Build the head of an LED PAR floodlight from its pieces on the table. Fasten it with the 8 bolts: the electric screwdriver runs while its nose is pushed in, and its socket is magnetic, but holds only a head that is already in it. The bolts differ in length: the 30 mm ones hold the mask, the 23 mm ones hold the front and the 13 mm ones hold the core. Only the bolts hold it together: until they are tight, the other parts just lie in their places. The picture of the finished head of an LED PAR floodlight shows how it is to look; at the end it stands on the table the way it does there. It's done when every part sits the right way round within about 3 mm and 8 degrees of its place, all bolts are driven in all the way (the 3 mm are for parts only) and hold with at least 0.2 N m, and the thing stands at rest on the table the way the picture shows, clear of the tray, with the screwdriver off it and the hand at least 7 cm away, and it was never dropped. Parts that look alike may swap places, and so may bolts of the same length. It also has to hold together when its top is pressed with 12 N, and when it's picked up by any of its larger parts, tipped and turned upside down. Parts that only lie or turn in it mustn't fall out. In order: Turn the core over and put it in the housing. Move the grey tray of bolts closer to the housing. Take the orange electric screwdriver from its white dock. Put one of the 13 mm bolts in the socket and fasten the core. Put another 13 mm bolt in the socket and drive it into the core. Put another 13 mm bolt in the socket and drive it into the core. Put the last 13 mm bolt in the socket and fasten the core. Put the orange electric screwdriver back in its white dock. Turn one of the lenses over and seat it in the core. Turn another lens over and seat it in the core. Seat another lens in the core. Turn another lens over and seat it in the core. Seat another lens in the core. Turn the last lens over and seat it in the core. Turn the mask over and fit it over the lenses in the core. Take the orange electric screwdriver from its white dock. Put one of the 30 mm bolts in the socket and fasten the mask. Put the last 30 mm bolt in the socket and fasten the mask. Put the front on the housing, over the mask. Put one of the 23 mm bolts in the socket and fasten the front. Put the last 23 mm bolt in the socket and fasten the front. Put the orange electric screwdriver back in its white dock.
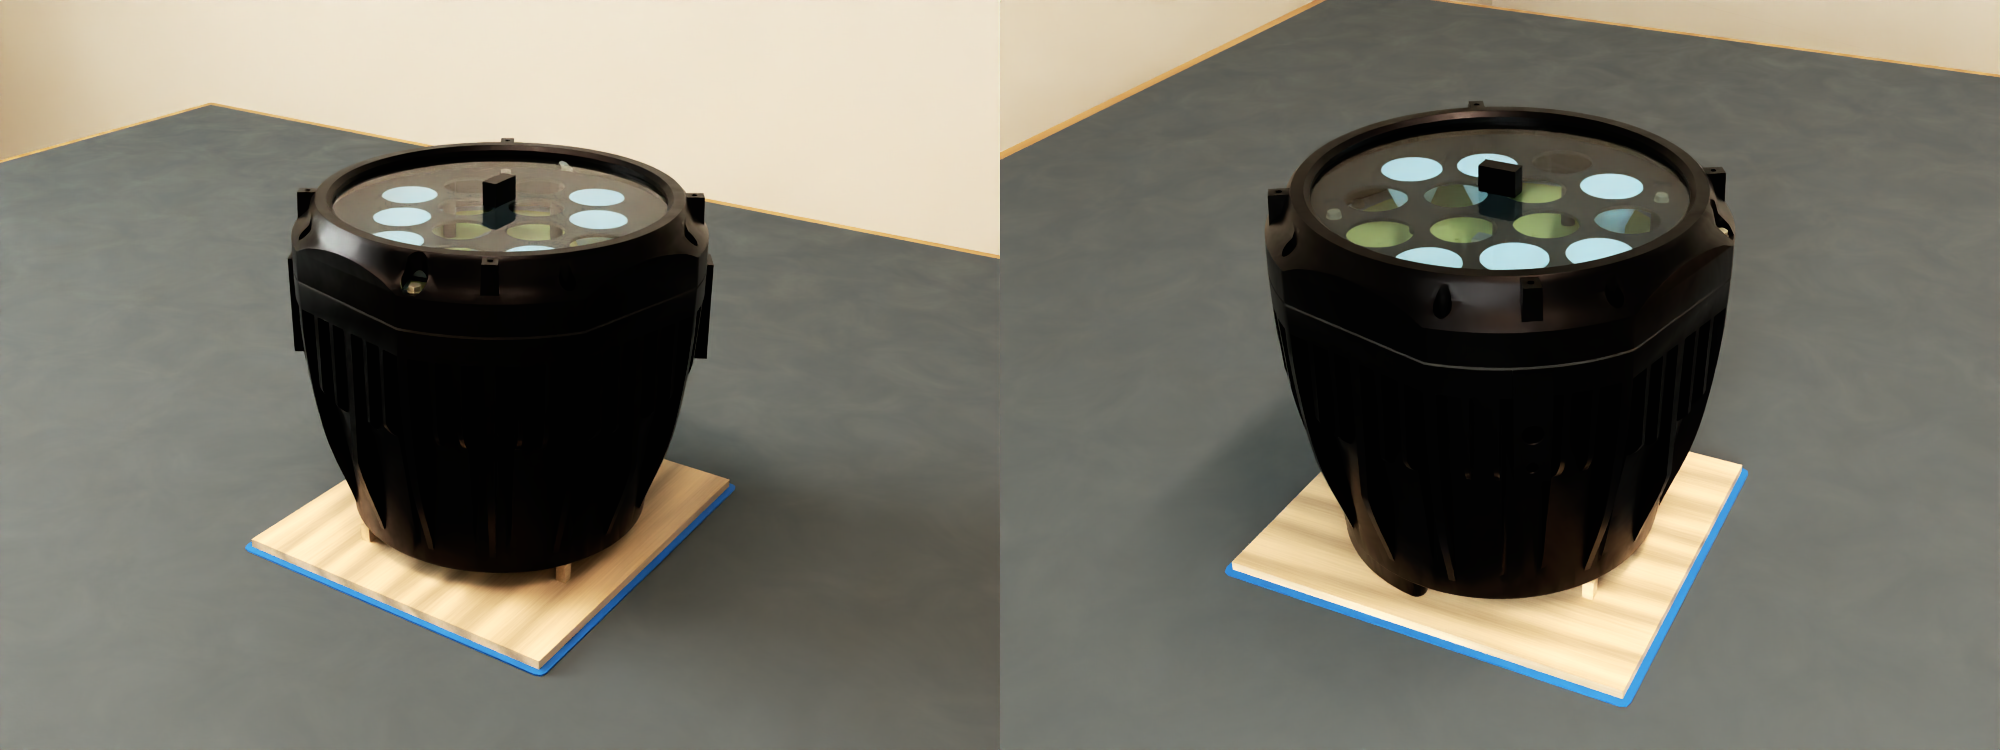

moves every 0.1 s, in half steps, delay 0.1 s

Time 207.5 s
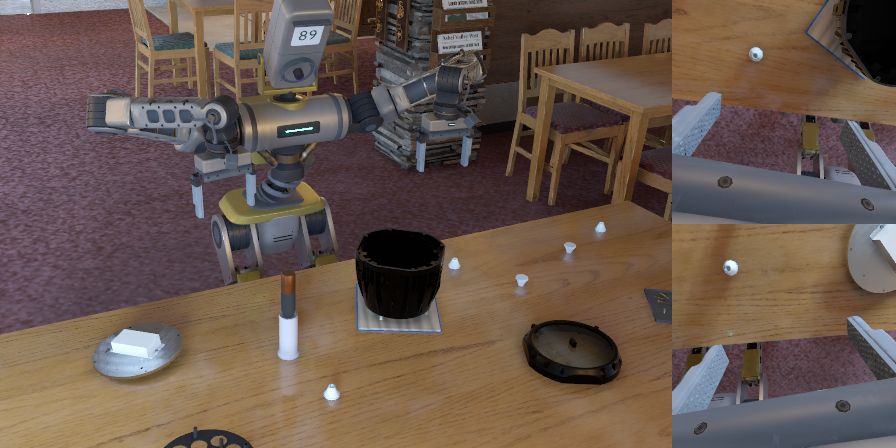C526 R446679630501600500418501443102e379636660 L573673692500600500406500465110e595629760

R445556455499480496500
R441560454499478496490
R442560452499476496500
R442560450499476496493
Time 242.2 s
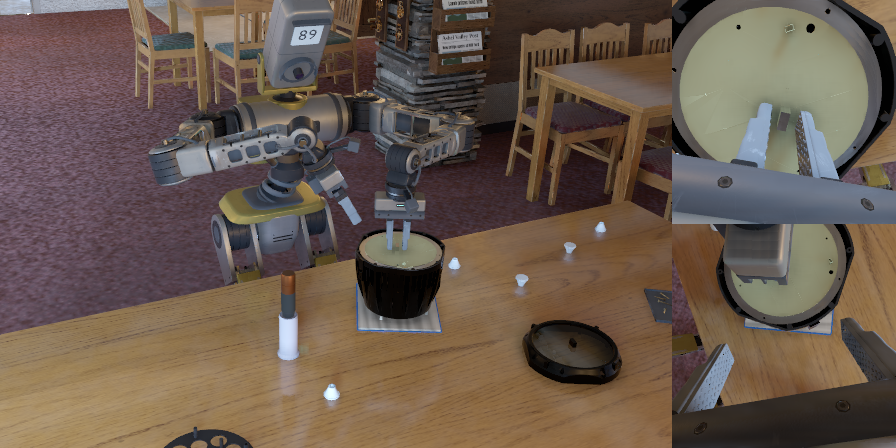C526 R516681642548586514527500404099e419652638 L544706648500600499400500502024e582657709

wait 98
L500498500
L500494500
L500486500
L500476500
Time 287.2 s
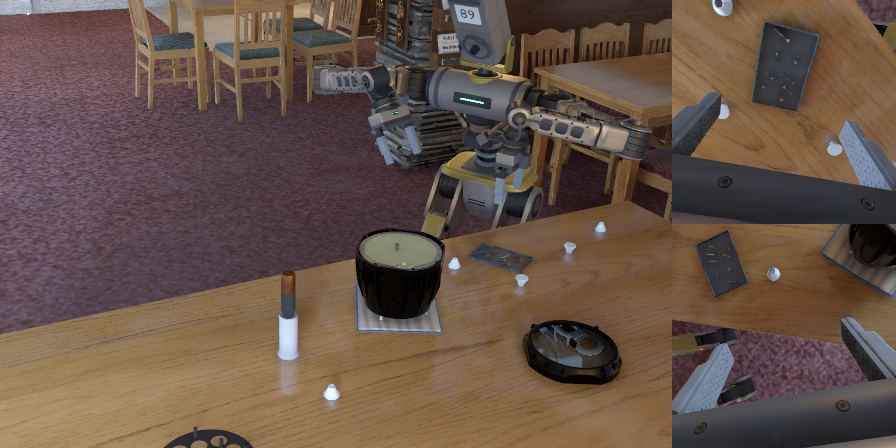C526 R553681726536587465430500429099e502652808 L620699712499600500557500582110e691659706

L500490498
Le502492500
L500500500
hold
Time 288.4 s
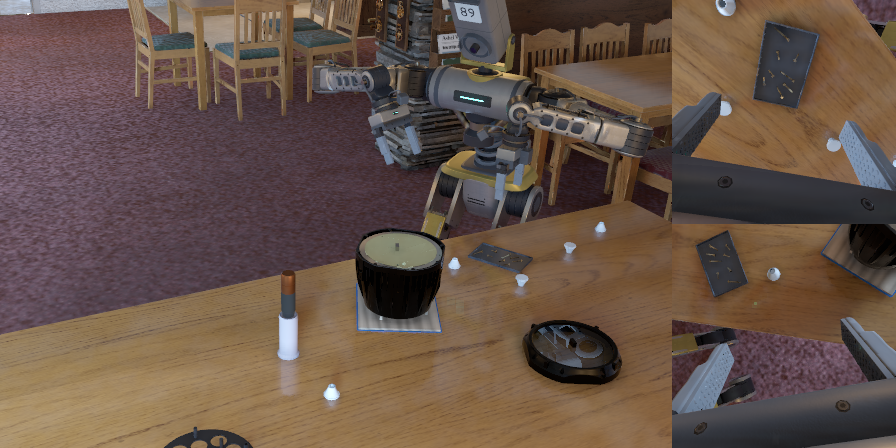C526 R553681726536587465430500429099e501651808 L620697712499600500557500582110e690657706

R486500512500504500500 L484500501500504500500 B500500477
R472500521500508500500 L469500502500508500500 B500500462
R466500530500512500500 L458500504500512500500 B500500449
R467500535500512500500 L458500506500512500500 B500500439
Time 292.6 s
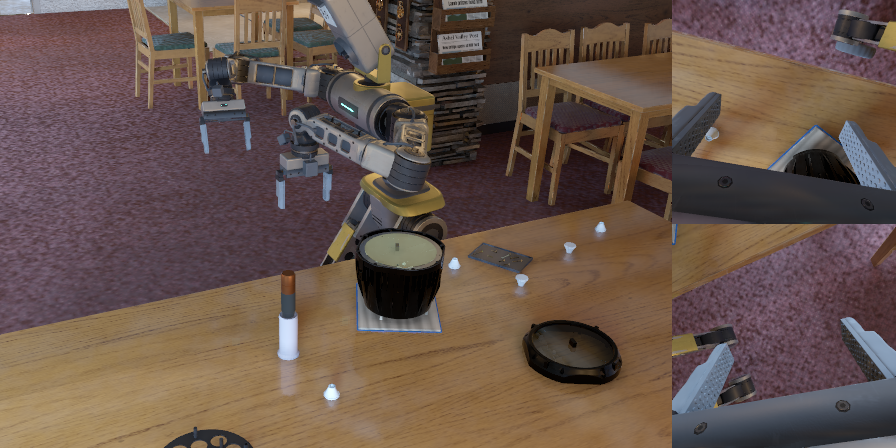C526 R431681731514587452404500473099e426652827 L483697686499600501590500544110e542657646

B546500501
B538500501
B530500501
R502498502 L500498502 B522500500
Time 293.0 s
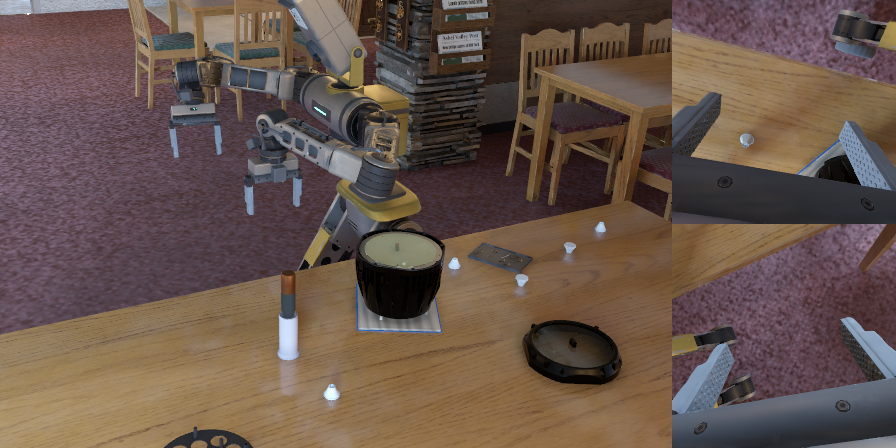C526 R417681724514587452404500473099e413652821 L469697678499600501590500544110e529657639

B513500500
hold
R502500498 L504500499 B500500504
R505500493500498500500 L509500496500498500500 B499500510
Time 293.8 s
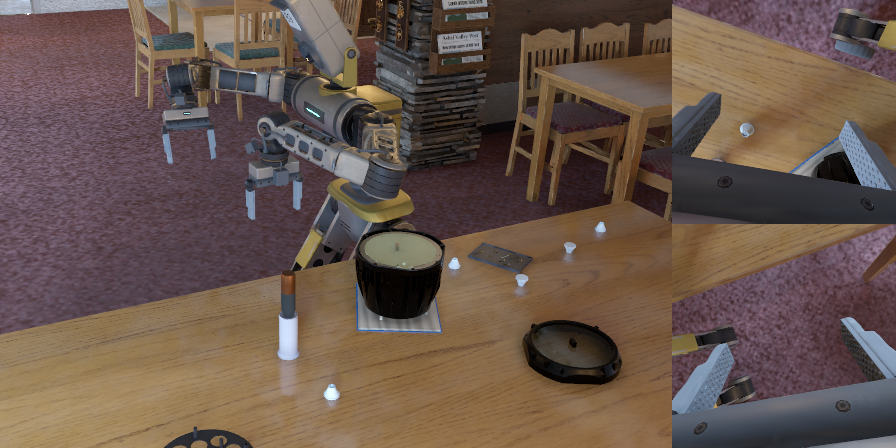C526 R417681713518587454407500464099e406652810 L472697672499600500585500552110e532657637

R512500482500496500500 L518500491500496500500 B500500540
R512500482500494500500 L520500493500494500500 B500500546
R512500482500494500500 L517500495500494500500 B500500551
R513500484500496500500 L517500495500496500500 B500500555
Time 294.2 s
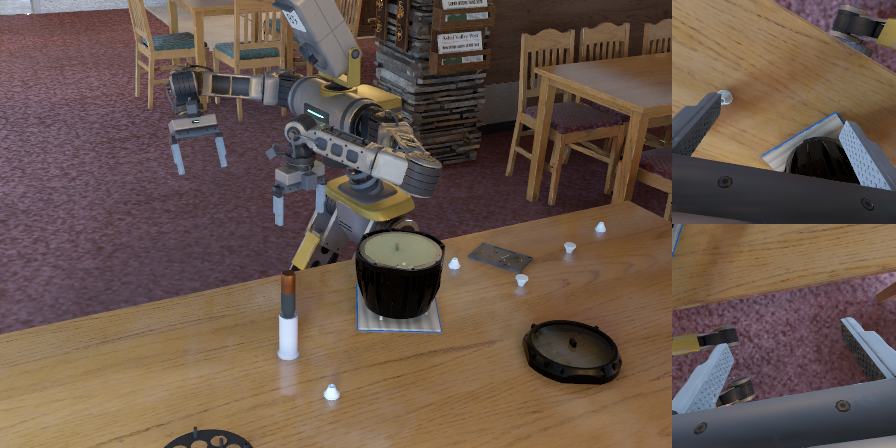C526 R427681697526587458414501449099e402652792 L489697666499600500576501565110e552658640

R513500486500496500500 L517500495500496500500 B500500560
R510500488500496500500 L515500497500496500500 B500500565
R512500488500496500500 L514500499500496500500 B500500569
R512500490500496500500 L514500499500496500500 B500500572
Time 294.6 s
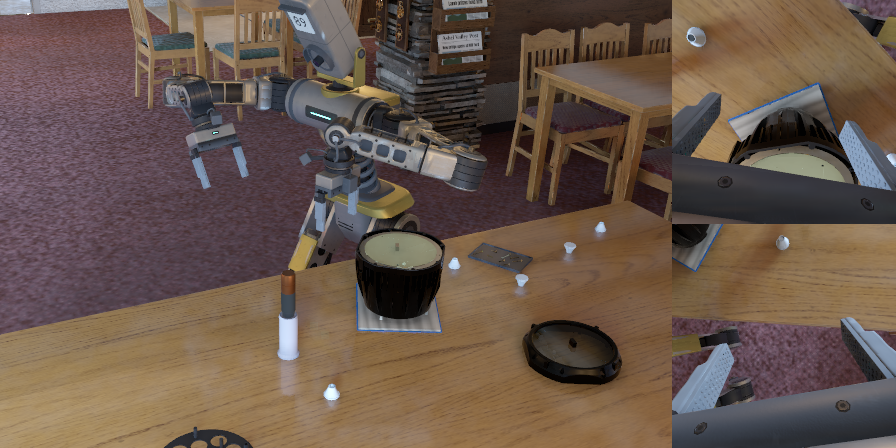C526 R448681677536587465429501429099e401652760 L515697662499600500557501582110e585658654

R512500492498496500500 L512500500500496500500 B500500575
R511500494 L510500500500496500500 B500500578
R509500496500498502500 L510500502 B500500580
R507500495500498502500 L510500502500498500500 B500500582
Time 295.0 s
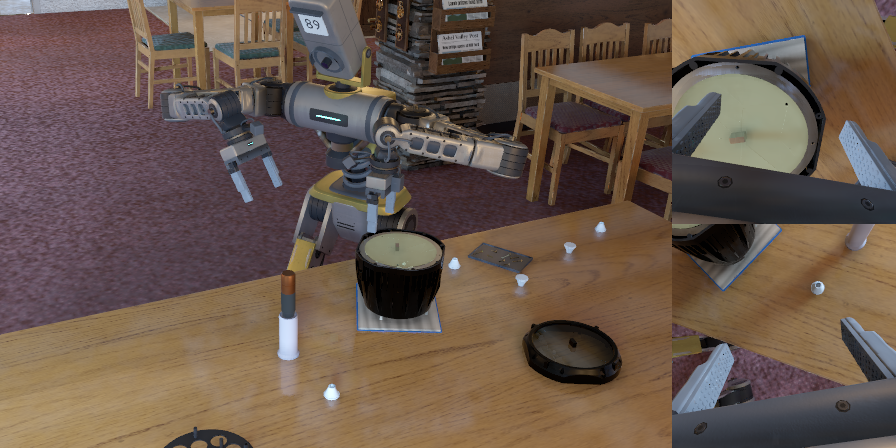C526 R469681664543587474447500415099e405652739 L538697664499600500537501593110e605658669

R507500497500498500500 L507500503 B500500584
R507500497 L506500503500498500500 B500500585
R506500499500498500500 B500500585
L502500500 B500500585
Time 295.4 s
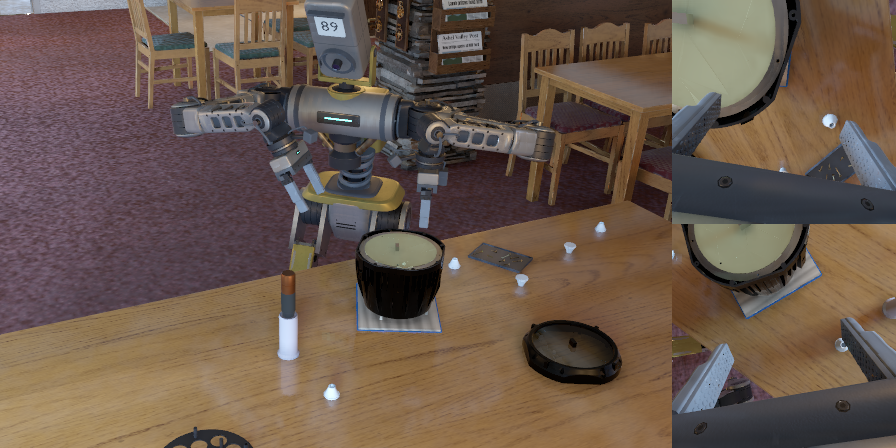C526 R499681654548587486471500404099e417652711 L564697674499600499511501599110e628658696

L502500500 B500500585
B500500585
L500500500 B500500583
R498500500 L498500498 B500500581
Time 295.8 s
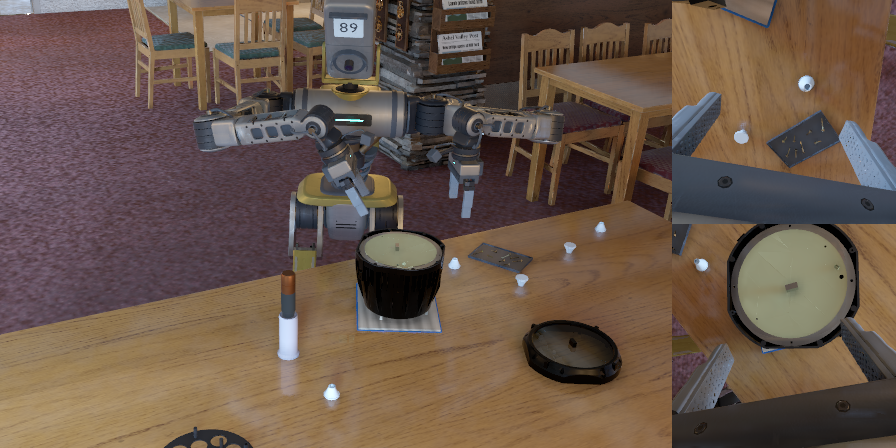C526 R528681653549587499497500400099e435652687 L587697689499600499486501599110e643658728

R494500499500502500500 L496500497 B500500579
R492500499 L495500495 B500500577
R492500499500502500500 L495500495502502500500 B500500574
R490500498500502500500 L493500493502504500500 B500500570
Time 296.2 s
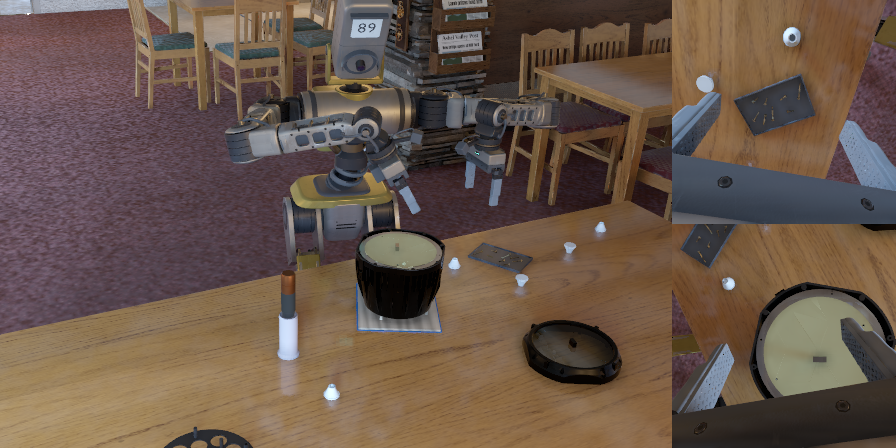C526 R556681660548587511522500403099e461652666 L604697709499600499461500592110e648658764

R489500496500504500500 L494500491500504500500 B500500566
R487500493 L494500491 B500500562
R487500493500504498500 L494500489500504500500 B500500558
R487500493500504498500e482494501 L494500487 B500500554
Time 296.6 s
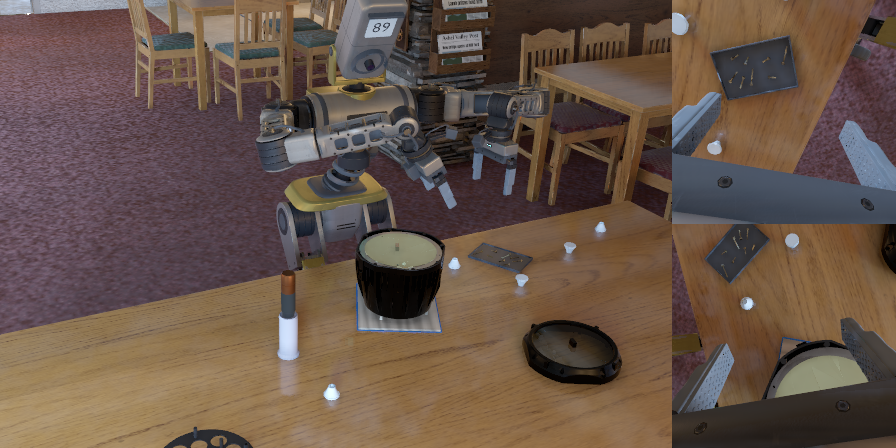C526 R571681667546587518537500407099e474652659 L611697722499600499447500585110e648658781

R485498493500504500500 L494500487500504500500 B500500548
R485498491500504500500 L492498486500504500500 B500500543
R484498489500504500500 L493498484500506498500 B500500537
R484500489500506500500 L493500482500506498500 B500500531
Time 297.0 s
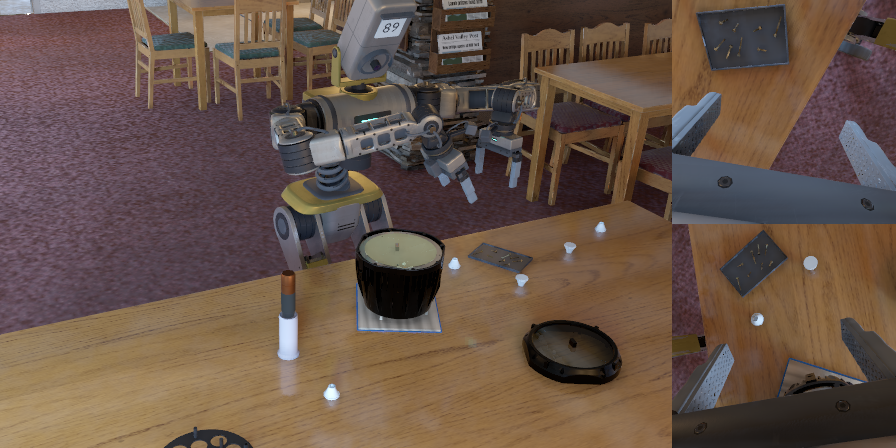C526 R583681674544587524547500412099e489651652 L616697734500600499438500578110e644658799

R482500488500506500500 L493500480500506500500 B500500525
R482500488500506500500 L495500481e504492480 B500500520
R482500486 L495500483500504500500 B500500514
R482500486500504500500 L493502482500506500500 B500500507
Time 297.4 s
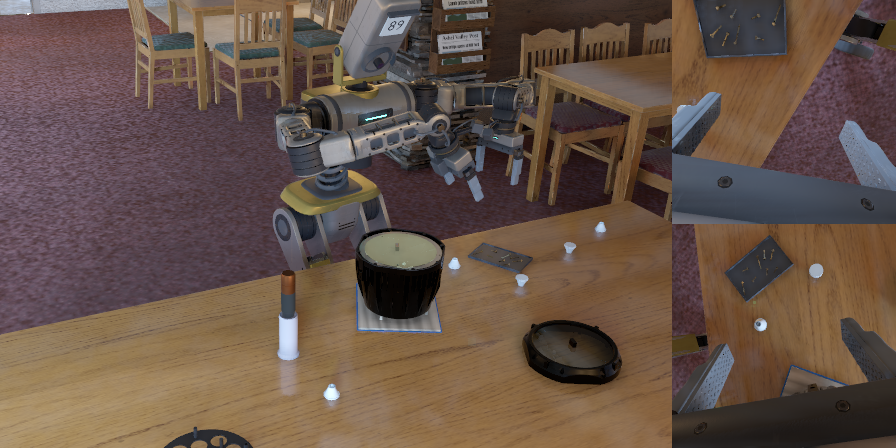C526 R585681675543587525549500413099e492650650 L617697736500600499436500577110e643657802

R482504486500506500500 L493502480500506500500
R484500489500506500500 L493500480500506500500
R489500492500504500500 L496498487
R494500497 L499500494
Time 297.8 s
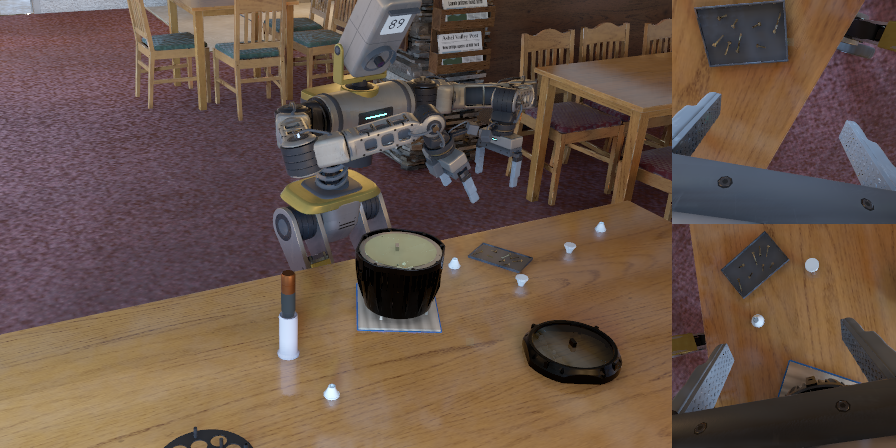C526 R582681673544587523546500411099e488651649 L615697733500600499439500579110e643657798

L500500498
hold
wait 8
R496500497
R489500492500504502500
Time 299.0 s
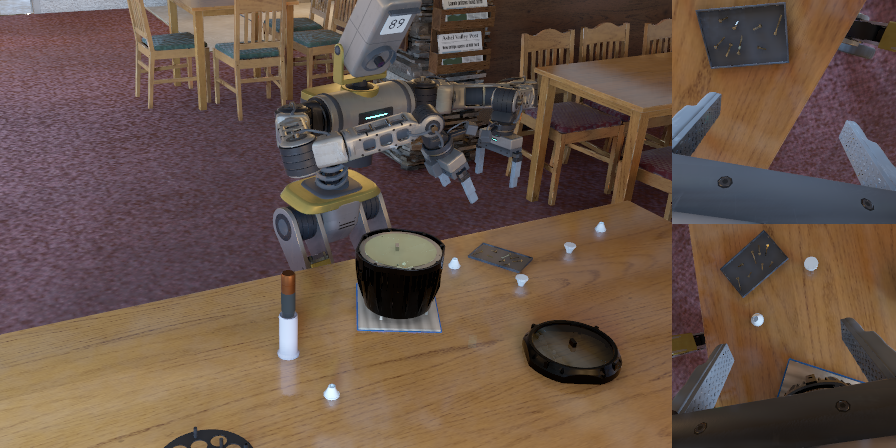C526 R581681673544587523546500411099e488651649 L616697732500600499439500579110e643657798

R479502484501508504500
R465502471501514506500
R450502460502518509496
R434502449502524511500
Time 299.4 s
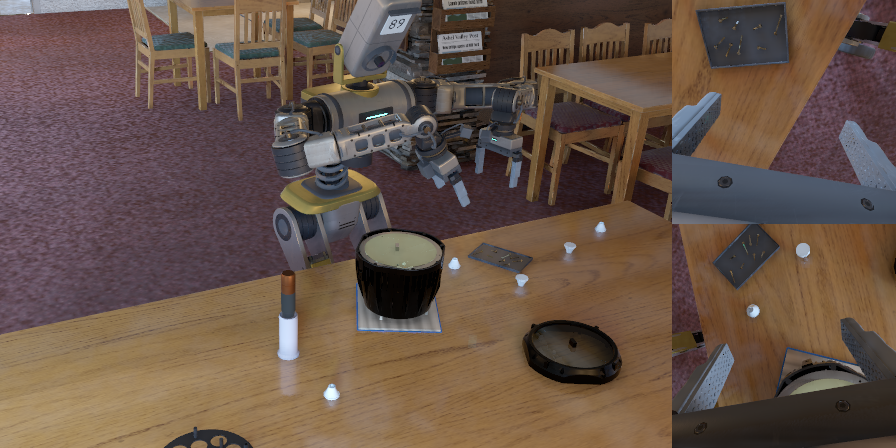C526 R574681667542588520537503407098e481651649 L616697732500600499439500579110e643657798

R424504441502528513492
R418502438502530513500e431494507
R416502437501530514493
R416504435501530514500
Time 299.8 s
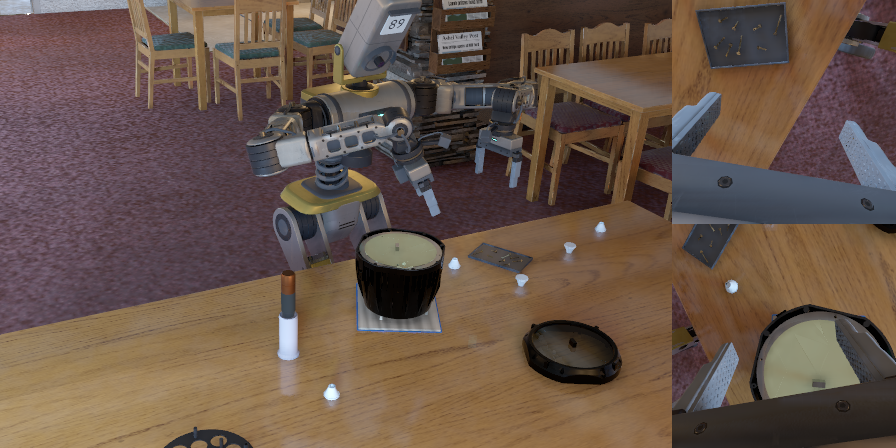C526 R557682654537592512516507401083e466651650 L615697733500600499439500579110e643658798

R417508434501530514492
R415506433501530514500
R415506433503530515493e452496517
R415504433503530515500
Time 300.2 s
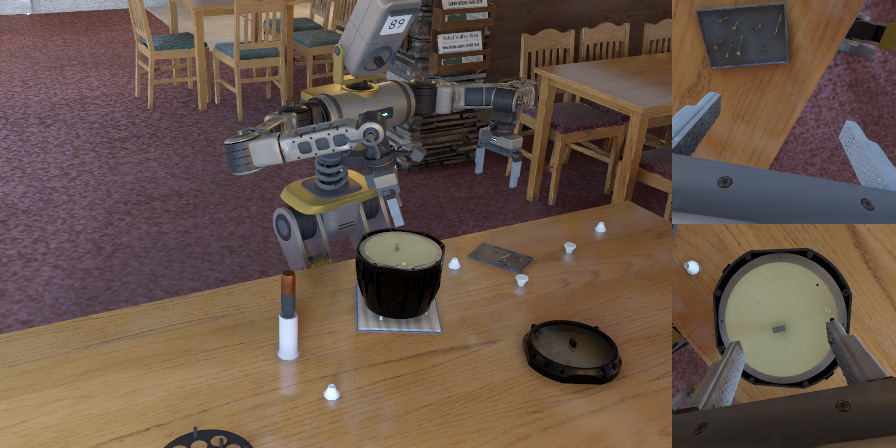C526 R538683639530595506492509401068e454651653 L615697732500600499439500579110e643658798

R415504435501530514494
R415508435501530514500
R414510437501530514500
R414510437501532514500
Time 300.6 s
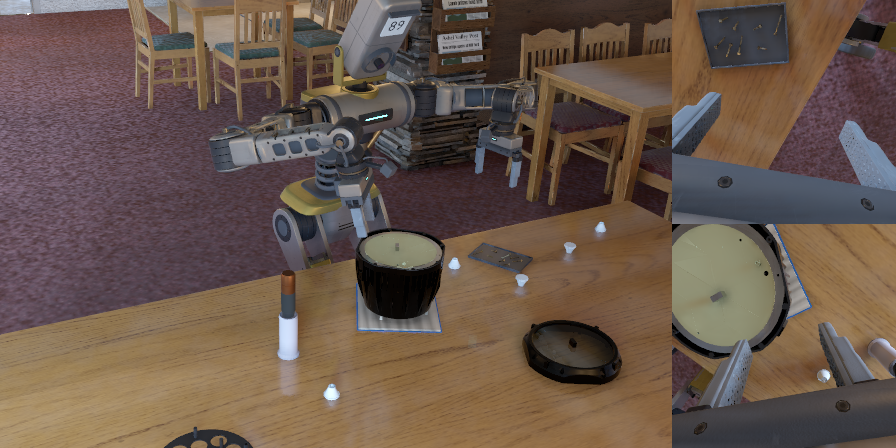C526 R522685627522598503472509404062e448652656 L615697732500600499439500579110e643658798

R416508437501532514500e480496510
R414508437501530514500
R414506437501530514500
R416508437501530514500
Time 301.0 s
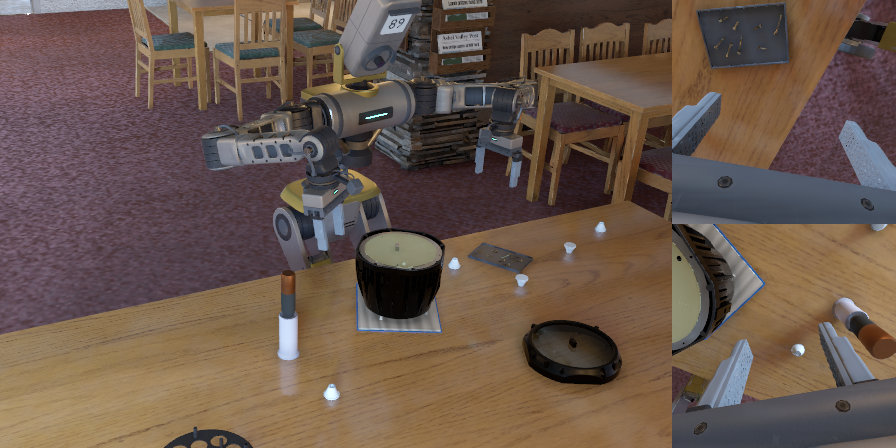C526 R501686612511599500447506415062e443652658 L615697733500600499439500579110e643657798

R424508441501526514500
R436514449500522512500
R450518460500518508500
R466520473501512506500
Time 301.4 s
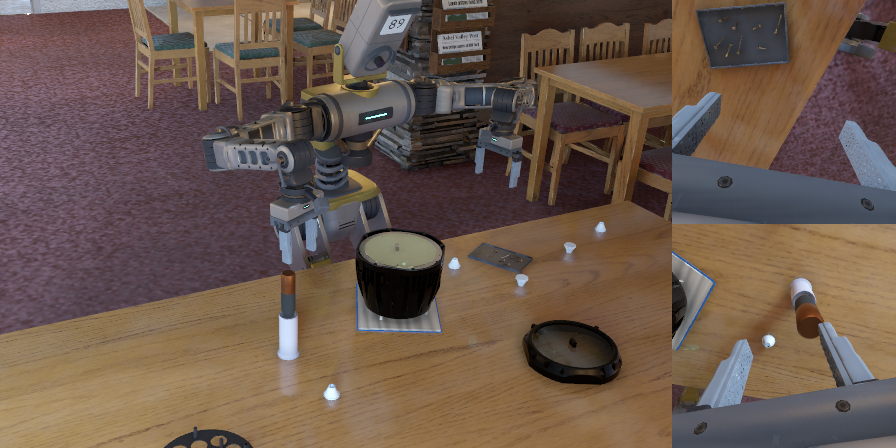C526 R487689602503600500434502425062e444652658 L615697732500600499439500579110e643657798

R481520484499508504500
R491516492
R496510497
R500504500
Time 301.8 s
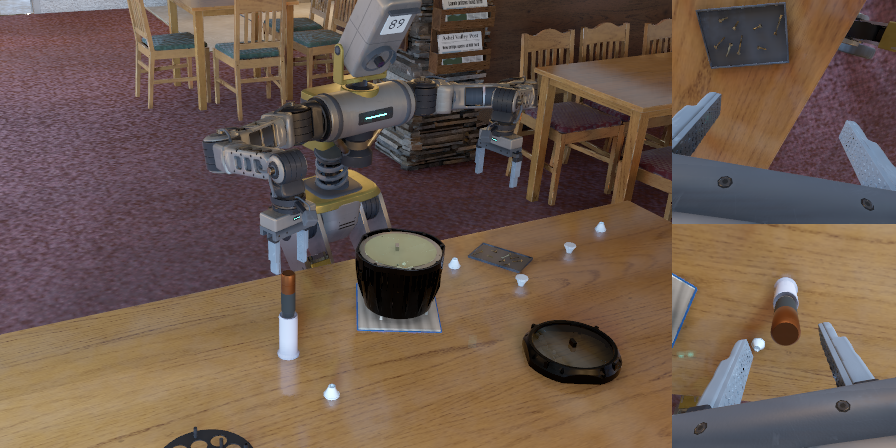C526 R483693598501600500430501428062e444653658 L615697732500600499439500579110e643657798

hold
hold
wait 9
R500504500500500500495
R500514500
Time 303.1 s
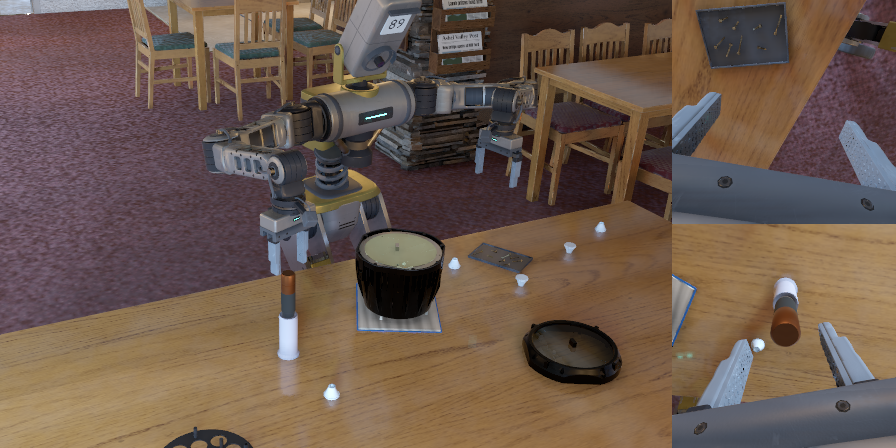C526 R483693599501600500430501428062e444653658 L615697732500600499439500579110e643657798

R498526500500500500488
R498540500
R498548500
R496552499e493506503
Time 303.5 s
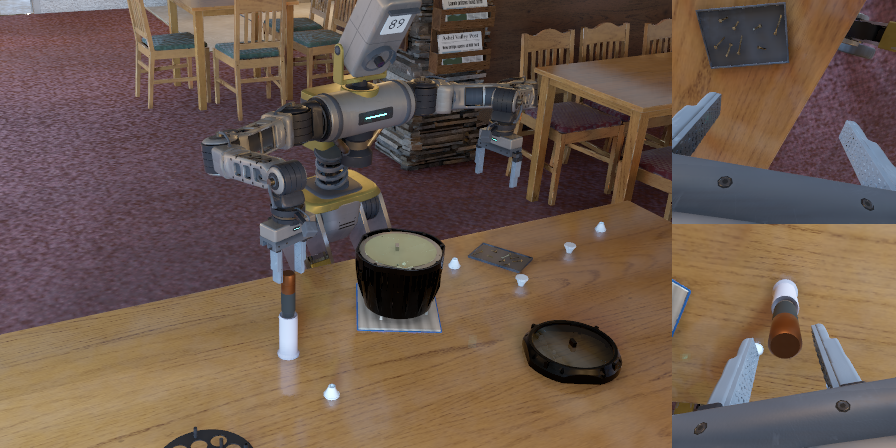C526 R483699599501600500430501428050e443655658 L615697732500600499439500579110e643657798

R496552499
R498552500
R500546498
R502534498
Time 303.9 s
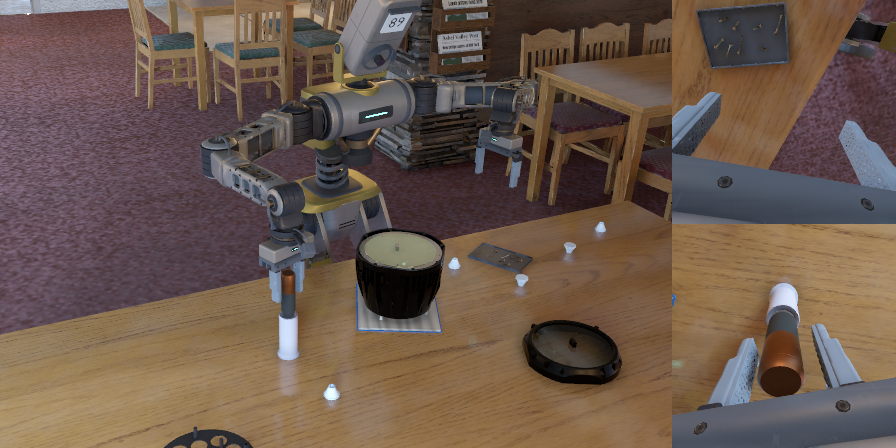C526 R483712598501600500430501428050e442658659 L616697732500600499439500579110e643657798

R502522500
hold
hold
hold
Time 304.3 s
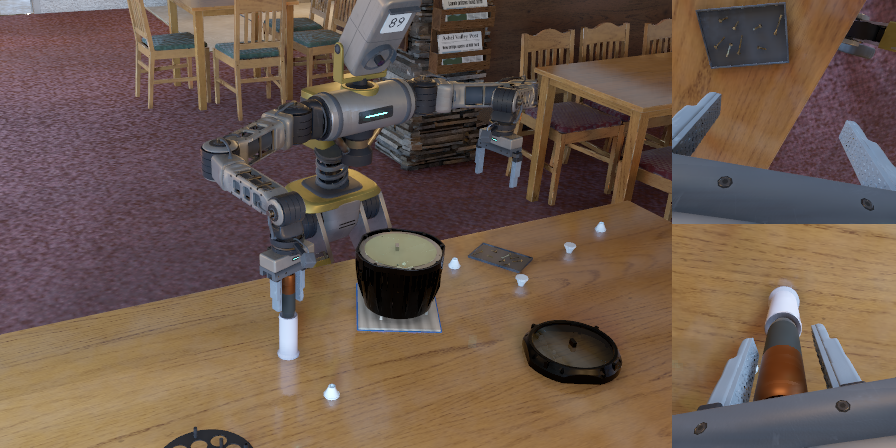C526 R483715598501600500430501428050e442658659 L616697732500600499439500579110e643657798

hold
R500500500500500500460
R500500500500500500460
R500500500500500500461
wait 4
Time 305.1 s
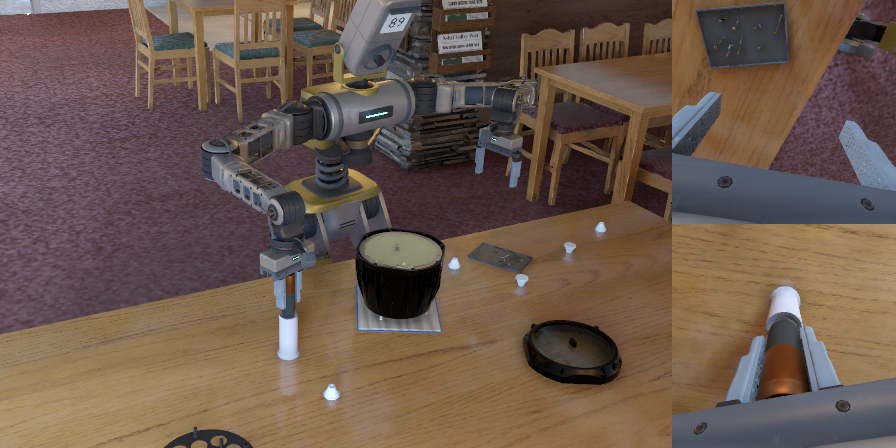C526 R483714598501600500430501428030e442658659 L616697733500600499439500579110e643657798

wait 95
R498500498 L500502498
R498496500 L499510494500502500500
R498490500 L499520486500506500482
R498482500 L500530478500510500500
R500474500 L502542468500514500462
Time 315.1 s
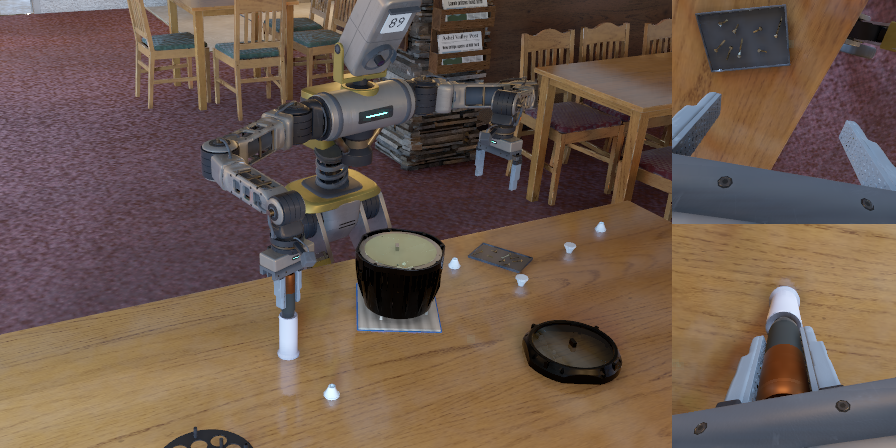C526 R483713598501600500430501428030e442658659 L615700730500600499441500581092e643659796

R502466500 L502556456500518500500
R504458499 L506566448500522500468
R502448500 L507572442500524500500
R502440502 L507574442500524500481
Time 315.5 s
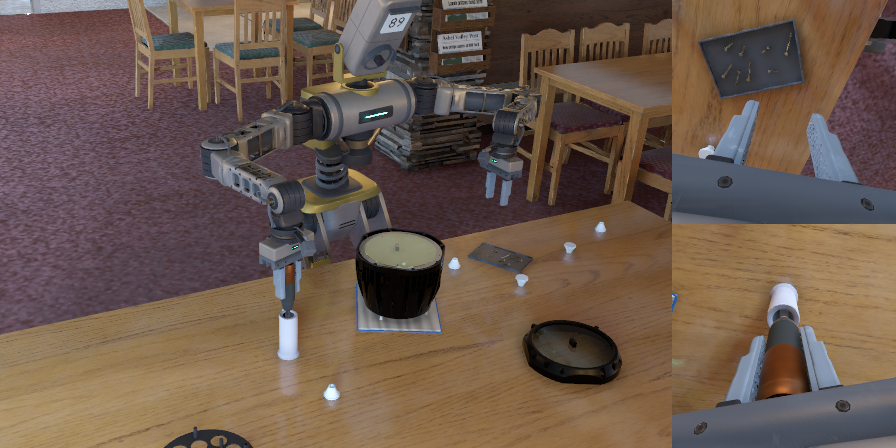C526 R483706598501600500430501428030e443656659 L616713720499600500453499588030e643664786

R502434502 L506576444498524498500
R502432502 L505574452498522498500
R502434502 L503566460498518500500
R502442500e513478496 L502554468498512500500
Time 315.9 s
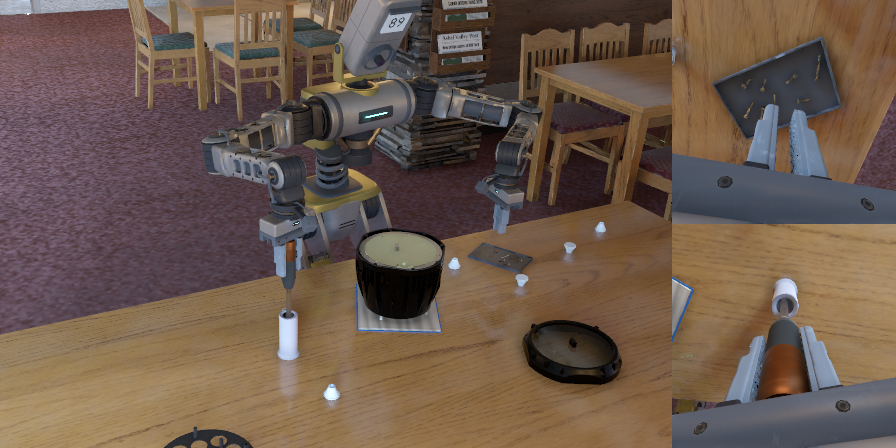C526 R483692599501600500430501428030e444653658 L617729709500600501469499595012e641671776

R500454498 L500544478500508500500e494514478
R498468498 L500532488500506500500
R500482498 L503516494
L502512500
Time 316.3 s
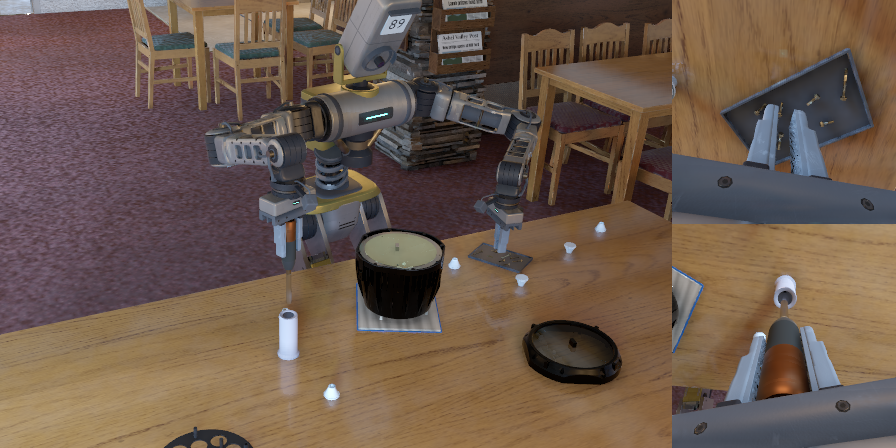C526 R483683598501600500430501428030e446649657 L617737705500600501474499597012e640674773

hold
R500498500
hold
L500500500
hold
